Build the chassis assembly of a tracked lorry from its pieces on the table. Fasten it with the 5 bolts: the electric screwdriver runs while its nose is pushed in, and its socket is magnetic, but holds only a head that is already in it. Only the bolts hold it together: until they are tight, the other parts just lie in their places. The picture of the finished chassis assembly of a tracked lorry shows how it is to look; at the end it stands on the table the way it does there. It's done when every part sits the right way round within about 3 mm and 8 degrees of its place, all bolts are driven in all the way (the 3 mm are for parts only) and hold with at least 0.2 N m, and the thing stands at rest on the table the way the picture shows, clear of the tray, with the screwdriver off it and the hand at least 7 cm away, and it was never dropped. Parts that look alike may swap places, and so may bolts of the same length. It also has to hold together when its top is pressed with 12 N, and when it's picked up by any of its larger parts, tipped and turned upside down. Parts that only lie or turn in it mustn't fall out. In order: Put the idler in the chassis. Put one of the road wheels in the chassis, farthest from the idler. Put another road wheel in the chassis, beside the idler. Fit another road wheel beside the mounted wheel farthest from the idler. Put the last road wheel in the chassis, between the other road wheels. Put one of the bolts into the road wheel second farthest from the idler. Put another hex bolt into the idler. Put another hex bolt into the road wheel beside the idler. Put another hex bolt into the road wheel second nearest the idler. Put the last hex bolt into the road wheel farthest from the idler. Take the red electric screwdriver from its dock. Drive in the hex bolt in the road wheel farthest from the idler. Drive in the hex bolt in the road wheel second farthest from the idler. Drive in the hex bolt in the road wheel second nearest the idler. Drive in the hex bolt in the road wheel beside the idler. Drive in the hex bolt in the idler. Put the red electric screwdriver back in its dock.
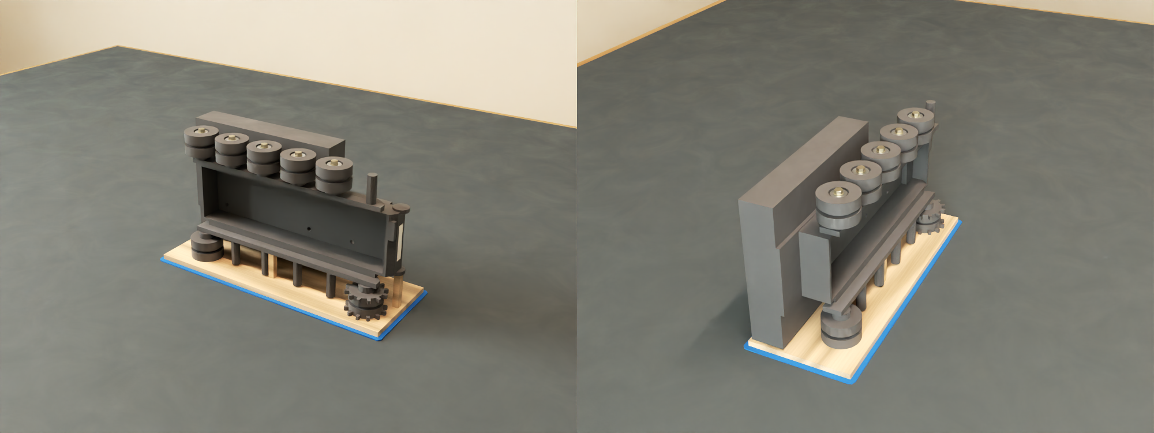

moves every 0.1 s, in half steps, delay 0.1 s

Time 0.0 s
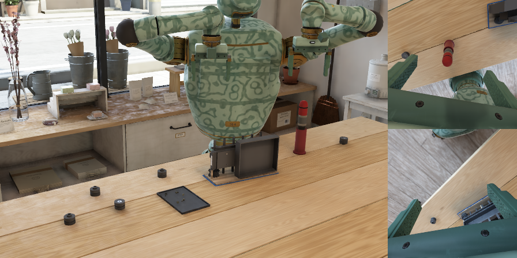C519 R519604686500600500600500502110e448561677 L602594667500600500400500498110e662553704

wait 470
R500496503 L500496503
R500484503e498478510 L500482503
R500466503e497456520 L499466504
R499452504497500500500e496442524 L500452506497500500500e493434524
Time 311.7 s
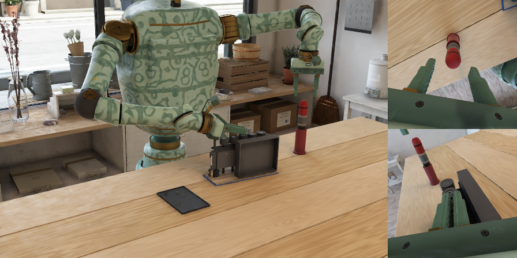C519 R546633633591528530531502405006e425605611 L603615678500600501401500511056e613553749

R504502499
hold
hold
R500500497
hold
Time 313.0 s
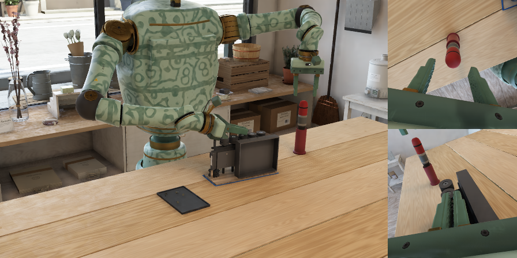C519 R547633632591528531532502405006e426606612 L603615678500600501401500511056e613553749

R499502499500498500500
R499502501
R497502503
R497502503499500501500
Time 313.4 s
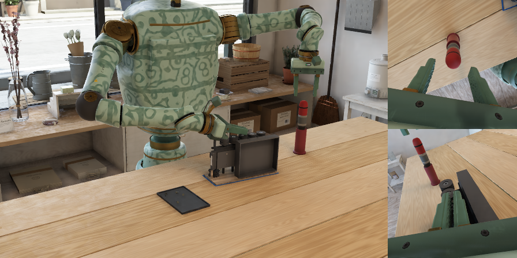C519 R547633632591528532533502406006e425607612 L603615678500600501401500511056e613553749

hold
R499502501500502500500
R500502500500504500500
hold
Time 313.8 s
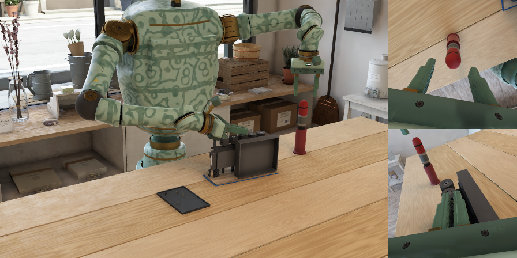C519 R547633632591528531532502405006e425606611 L603615678500600501401500511056e613553749

R499502499
R497500497
R497502497
R497502497
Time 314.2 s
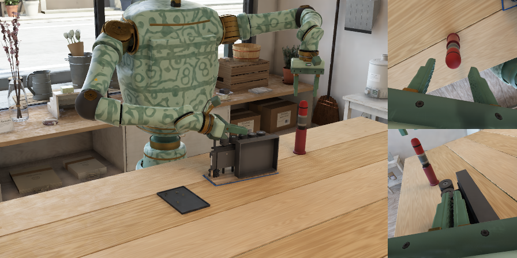C519 R547633632591528530531502405006e425606611 L603615678500600501401500511056e613553749

R497502494
hold
R494502494
hold
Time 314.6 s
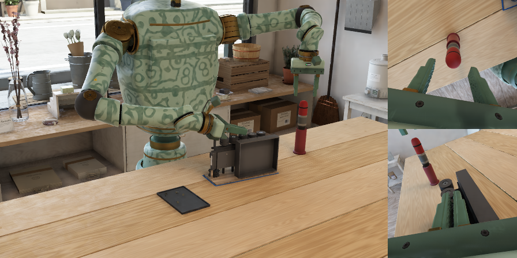C519 R547633632591528531531502405006e425606612 L603615678500600501401500511056e613553749

R496502496
R497500497
R499500499
R499502501
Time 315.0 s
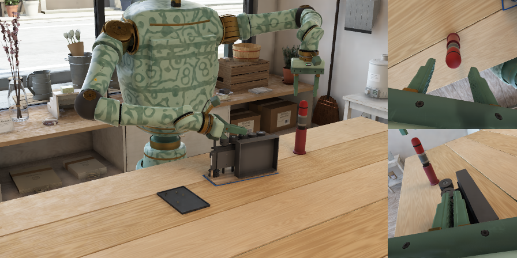C519 R546633632591528531531502405006e425606611 L603615678500600501401500511056e613553749

R499502501500500500500
R500500503
hold
R500502503
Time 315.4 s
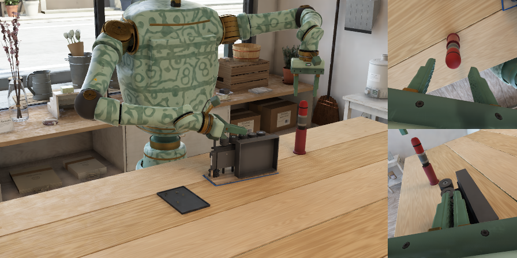C519 R546633632591528531531502405006e425606611 L603615678500600501401500511056e613553749

hold
hold
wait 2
Re492562544
hold
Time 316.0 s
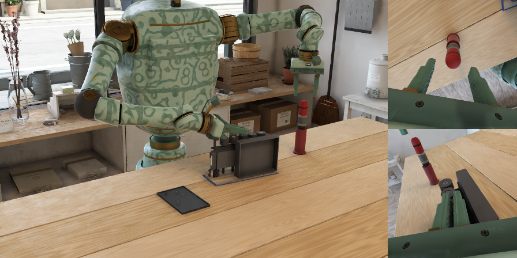C519 R546633632591528531532501405006e425606611 L603615678500600501401500511056e613553749

hold
hold
hold
hold
hold
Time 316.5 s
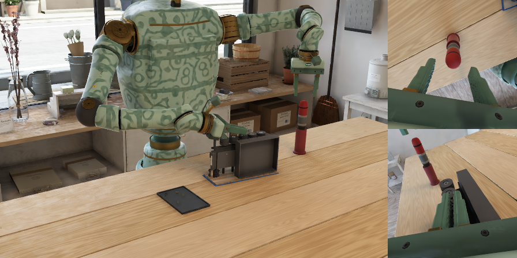C519 R546633632591528531531502405006e424613617 L603615678500600501401500511056e613553749

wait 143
R499500499
R499498499
R496494499
R490486498500498500500
R483480497499494499500
R476482496499492499500
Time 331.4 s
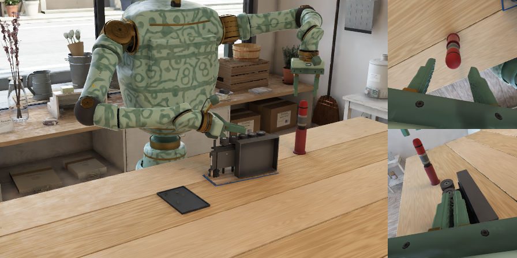C519 R545631632591528531532502405006e423612616 L603615678500600501401500511056e613553749

R473490493500490497500
R476502493500490497500
R480512494500492497500
R486512497
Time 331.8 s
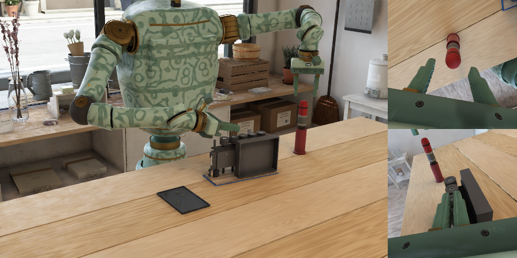C519 R539631630589527538539501408006e419613617 L603615678500600501401500511056e613553749

R494508500
R499504501
hold
hold
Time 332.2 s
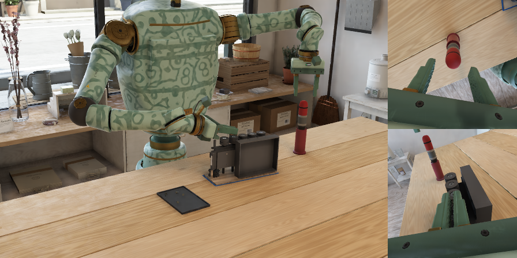C519 R538632630588526538540501408006e418614618 L603615678500600501401500511056e613553749

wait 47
R500502500
R499506499
R499506499
R499506499
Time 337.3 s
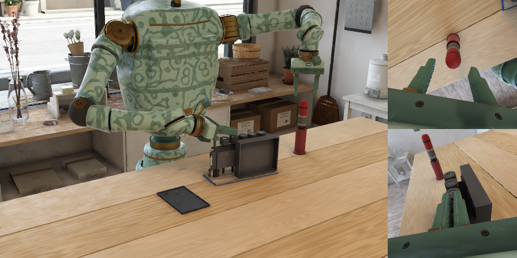C519 R538633630588526538540501408006e418614619 L603615678500600501401500511056e613553749

R499506499
R499508499499500501500
R500506500
hold
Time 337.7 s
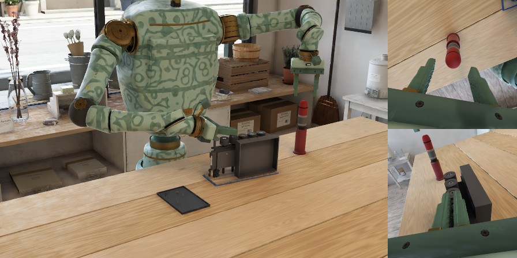C519 R538633630589526539540500408006e418615619 L603615678500600501401500511056e613553749

R500504500
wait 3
R499504499
hold
R499502499
R499504499
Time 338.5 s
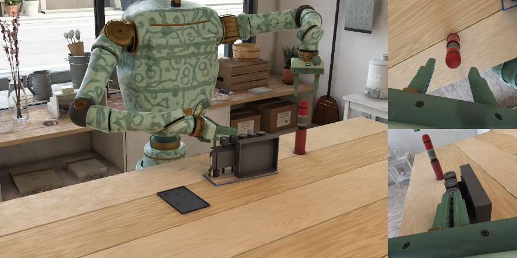C519 R538633630588526539540500408006e418614619 L603615678500600501401500511056e613553749

hold
R500502500
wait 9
R501502499
hold
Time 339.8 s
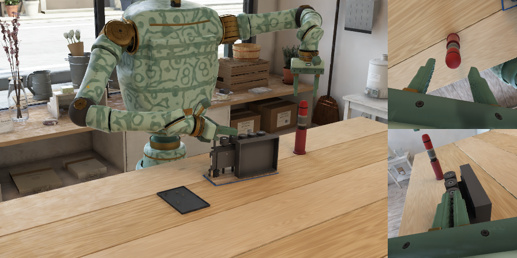C519 R538633630588526538540500408006e418614619 L603615678500600501401500511056e613553749

hold
R499502501
hold
hold
hold
